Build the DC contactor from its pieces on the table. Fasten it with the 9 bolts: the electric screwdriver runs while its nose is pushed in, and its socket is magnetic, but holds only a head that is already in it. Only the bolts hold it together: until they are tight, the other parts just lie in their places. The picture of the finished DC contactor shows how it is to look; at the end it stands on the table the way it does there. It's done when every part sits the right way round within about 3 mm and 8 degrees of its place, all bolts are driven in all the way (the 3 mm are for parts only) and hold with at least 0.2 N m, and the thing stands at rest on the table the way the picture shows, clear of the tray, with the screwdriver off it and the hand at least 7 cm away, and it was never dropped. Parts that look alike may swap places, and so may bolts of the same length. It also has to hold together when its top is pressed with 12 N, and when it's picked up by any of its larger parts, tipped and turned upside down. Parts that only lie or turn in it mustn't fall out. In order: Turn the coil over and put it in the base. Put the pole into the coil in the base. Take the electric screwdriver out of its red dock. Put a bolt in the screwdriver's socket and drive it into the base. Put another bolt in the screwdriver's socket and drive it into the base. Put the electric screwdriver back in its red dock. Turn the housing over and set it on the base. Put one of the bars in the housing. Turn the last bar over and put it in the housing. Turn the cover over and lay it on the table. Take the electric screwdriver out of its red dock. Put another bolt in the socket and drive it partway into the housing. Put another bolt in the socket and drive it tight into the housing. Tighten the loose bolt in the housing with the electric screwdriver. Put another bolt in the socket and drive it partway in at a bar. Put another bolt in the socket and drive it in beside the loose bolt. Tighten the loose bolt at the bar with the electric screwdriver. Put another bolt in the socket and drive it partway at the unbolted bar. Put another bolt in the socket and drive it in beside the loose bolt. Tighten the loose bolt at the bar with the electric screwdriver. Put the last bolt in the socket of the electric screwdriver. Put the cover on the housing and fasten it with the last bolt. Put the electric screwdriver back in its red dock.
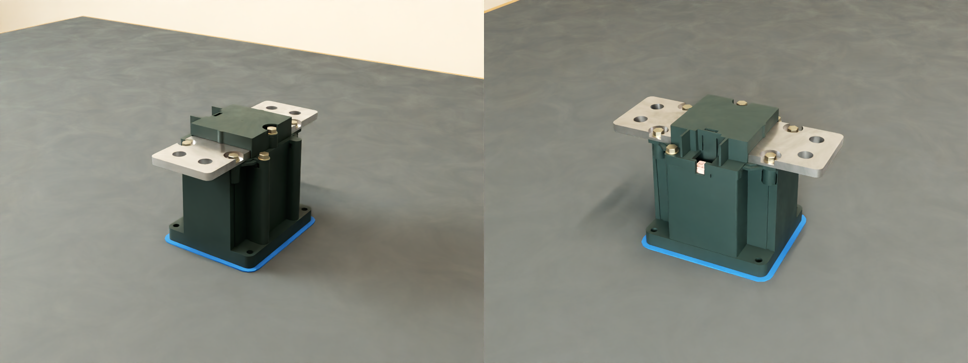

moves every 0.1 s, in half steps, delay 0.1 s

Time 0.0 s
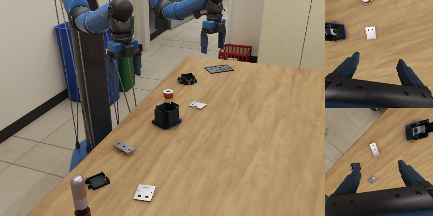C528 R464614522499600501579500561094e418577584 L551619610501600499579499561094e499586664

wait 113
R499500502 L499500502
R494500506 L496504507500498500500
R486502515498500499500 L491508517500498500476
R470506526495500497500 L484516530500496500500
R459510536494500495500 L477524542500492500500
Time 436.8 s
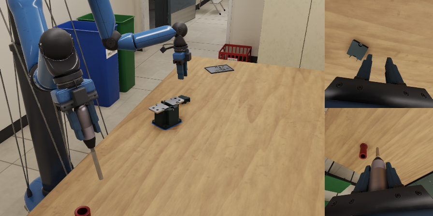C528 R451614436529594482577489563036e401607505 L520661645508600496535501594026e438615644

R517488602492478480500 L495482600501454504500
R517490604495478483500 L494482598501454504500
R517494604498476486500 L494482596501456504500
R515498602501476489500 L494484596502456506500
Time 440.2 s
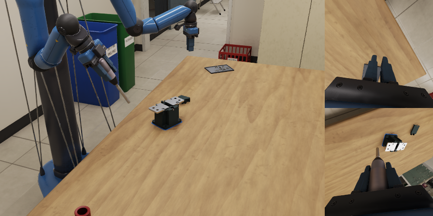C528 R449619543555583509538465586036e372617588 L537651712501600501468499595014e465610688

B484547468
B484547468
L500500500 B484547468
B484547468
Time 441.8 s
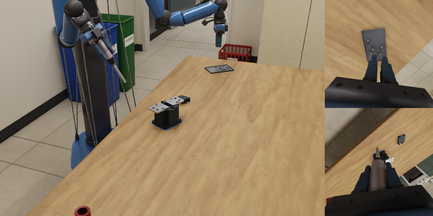C528 R440619595555583491563465569036e381617660 L578652728501600501500499600014e499610726

B498507496
hold
hold
hold
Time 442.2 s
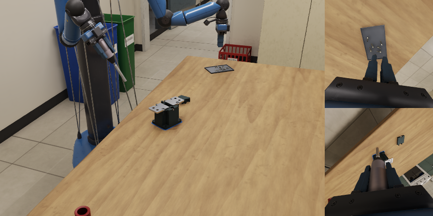C528 R440619597555583491564465568036e381617662 L579652728501600501501499600014e501610727

hold
hold
hold
hold
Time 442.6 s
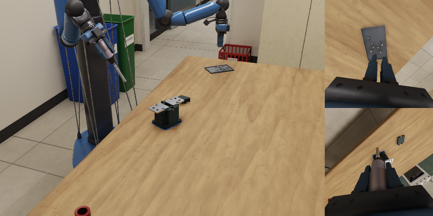C528 R440619597555583491564465568036e381617662 L579651728501600501501499600014e501610727

hold
hold
hold
hold
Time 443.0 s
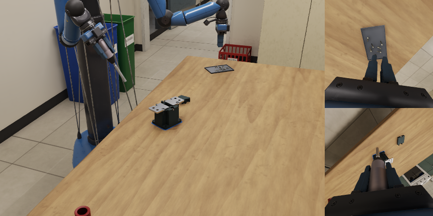C528 R440619597555583491564465568036e381617662 L579651728501600501501499600014e501610727

hold
hold
hold
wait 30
L500502500500506500500
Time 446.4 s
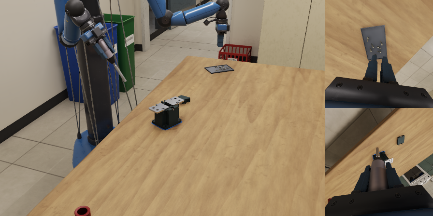C528 R440619597555583491564465568036e381617662 L579651728501600501501499600014e501610727

L498504501500514500496
L496508501500526500500
L496512499500540500500
L494518500500554500505
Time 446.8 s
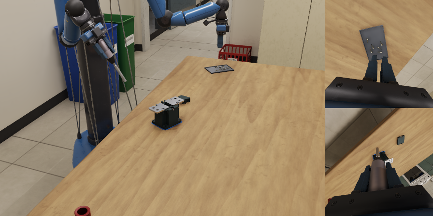C528 R440619597555583491564465568036e381617662 L579652728501600501512499599014e500610727

L494524502500564500514
L494526502500572500500
L492526500500576500500
L492526500500576500500
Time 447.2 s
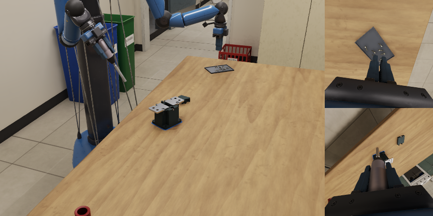C528 R440619597555583491564465568036e381617662 L577658728501600501563499578017e497612727

L494526500500576500486
L492526500500576500500
L492526500500576500500
L492524500500576500500
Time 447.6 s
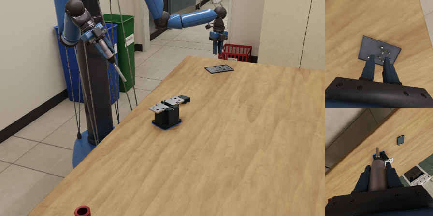C528 R440619597555583491564465568036e381617662 L576664728501600500593499537023e496612727

L494524500500576500500
L492526500500576500500
L492528500500576500500
L492528500500576500500
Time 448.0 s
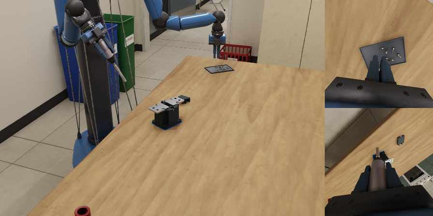C528 R440619597555583491564465568036e381617662 L574670728501600500596499472008e494613727

L496524499500574500500
L496522499500568500500
L496520501500556500500
L496516501498542501500
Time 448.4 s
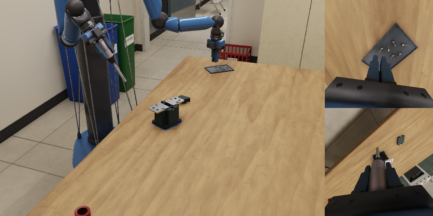C528 R440619597555583491564465568036e381617662 L573676728501600500568500427008e493613727

L498510501499528498500
L498504501499516498500
hold
hold
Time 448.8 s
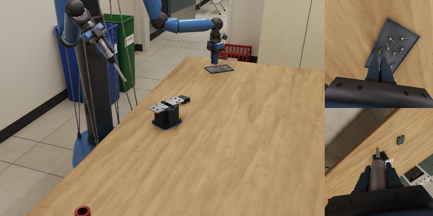C528 R440619597555583491564465568036e381617662 L573678728501600499553499415008e492613727

hold
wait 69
L500502500500500500506
L502508501
L505514503
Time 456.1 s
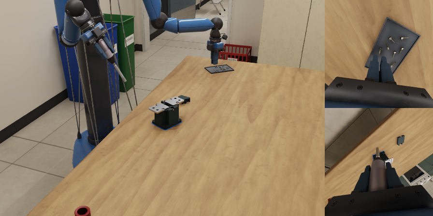C528 R440619597555583491564465568036e381617662 L573678728501600499553499415008e492613727

L506522505
L505524503500500500497
L504520501
L502514499
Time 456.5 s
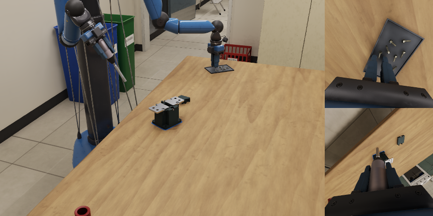C528 R440619597555583491564465568036e381617662 L574683729501600499553499415014e494613728

L500508500
L500504500
hold
hold
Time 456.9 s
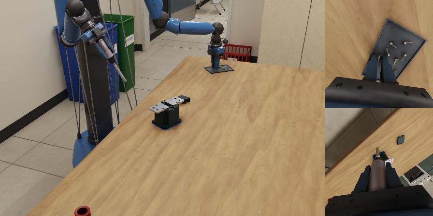C528 R440619597555583491564465568036e381617662 L574685729501600499553499415011e495612728

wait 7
L501500502500500500497
L501500502500500500508
hold
L500500500500500500508
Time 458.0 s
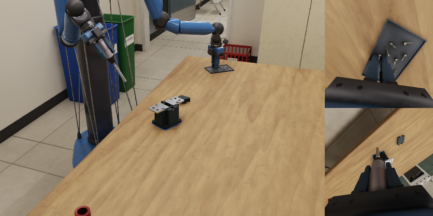C528 R440619597555583491564465568036e381617662 L574685729501600499553499415007e495612728

L498500501500500500497
L498500501500500500497
hold
L500500500500500500497
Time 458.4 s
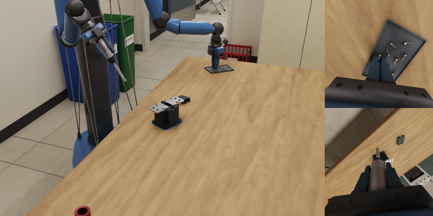C528 R440619597555583491564465568036e381617662 L574685729501600499553499415003e495612728

hold
hold
L500500500500500500508
hold
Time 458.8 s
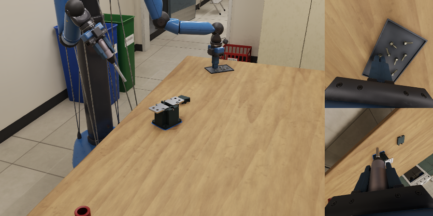C528 R440619597555583491564465568036e381617662 L574685729501600500553499415003e495612728

hold
hold
L500500500
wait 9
R506500506502500499500 L500496500
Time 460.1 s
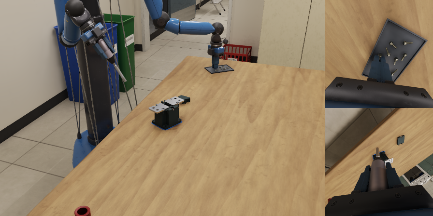C528 R440619597555583491564465568036e381617662 L574685729501600500553499415003e495612728

R515502516506500498500 L500488500
R527504527510498497500 L495480497500494500500
R541506538516496497500 L491474492498488501500
R554508553520496496500 L485472484495478504500
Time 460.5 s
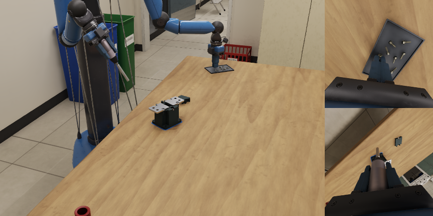C528 R444620600556583494564462567036e381617662 L574682728501600500555499416003e494613727

R566510564525496494500 L478472475493466504500
R572510570527496494500 L469478468492454507500
R576506571527496494500 L460482458490444509500
R577506573529496493500 L456486451489436512500
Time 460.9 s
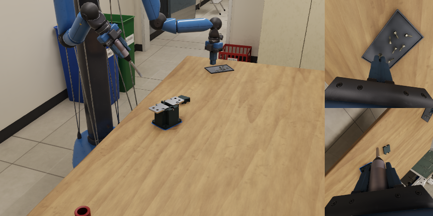C528 R458623613558581510561449561036e381617661 L569677723499600494574497433003e490614727

R577510573529496493500 L454490447490434514500
R568510565525496494500 L455490449490432516500
R559508555524496495500 L455488449491432517500
R544504541518498497500 L454488451492434521500
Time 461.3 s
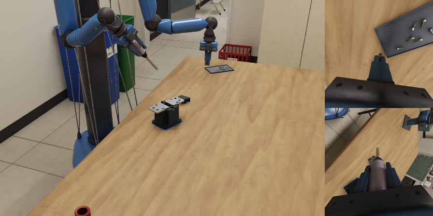C528 R475625628560575528557435551036e384617658 L559674712494599485597502477003e482616726

R530502529511500496500 L454488451494434523500
R517500516508500498500 L456488451497434524500
L454488451498436528500
L453486450499436530500
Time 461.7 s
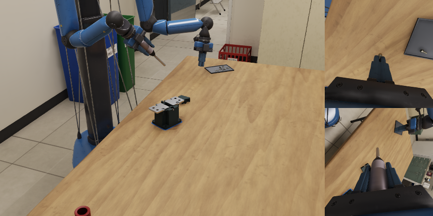C528 R482626635562570536555429544036e386617656 L547671699487596475592521533003e476617726

R499498498 L451486448499436530500
L451488450501438531500
L454488451504438534500
L454490451507440536500
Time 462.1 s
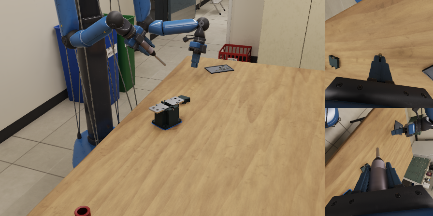C528 R482626635562570536555429544036e386617656 L538669689480593468564537567003e472617726

L452490452509442537500
L452488452512442538500
L451488450512442540500
L451488450514444540500
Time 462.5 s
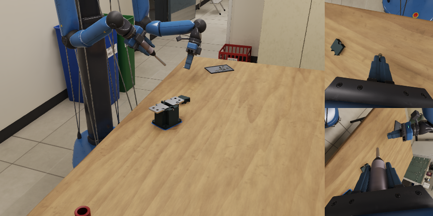C528 R482626635562570536555429544036e386617656 L527666679470588463516542589003e469617726

R501500502 L452488452517446541500
R506504505 L454488451519448542500
R509510508 L454488453521452542500
R512514511 L462488459519458536500
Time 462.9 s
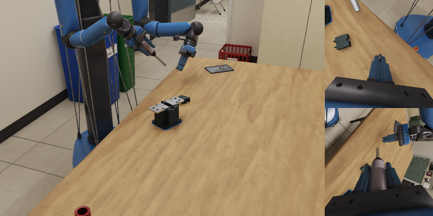C528 R483627635561570536555429544036e386617656 L515664666458581460461524589003e469617726

R512516513 L469490466518464530500
R510514512 L476494476513474523500
R507508508 L485494484509484514500
R504504505 L491496492504492507500
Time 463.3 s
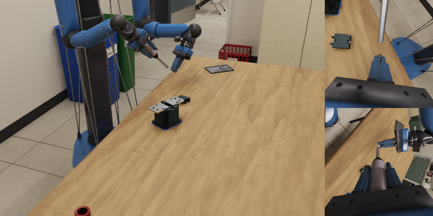C528 R486631638561570536555429544036e386617657 L508662659451577459438503579003e469617725

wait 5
L500498500
hold
hold
hold
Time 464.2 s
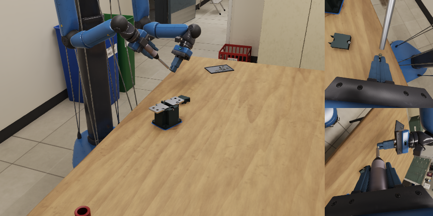C528 R486632638562570536555429544036e385617657 L508662658451577459437501577003e469617725

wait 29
R503500503
R506502506
R507502508
R506504506
R506504505
